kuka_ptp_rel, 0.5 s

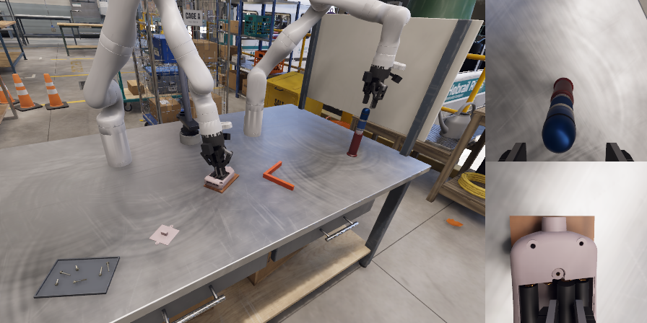R joints 39 33 -9 121 38 15 39, 378 -30 59, 22 12 -97, 83 50 25, 12. L joints -59 36 -42 74 23 79 139, 472 634 264, 0 0 -100, 87 -50 0, 63. Camera 1053 -381 554, -71 47 -52, 52 85 6

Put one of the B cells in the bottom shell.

R: GRIP(27.4)
